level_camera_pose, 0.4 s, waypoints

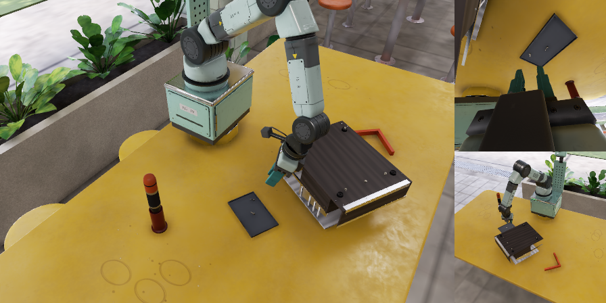R 134 784 730, -35 93 9, -28 -1 -96, 26. Camera 911, 0 68 73, 100 0 0
R533696433465593509472499404026

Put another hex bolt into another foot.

R523714422496600503438500422026
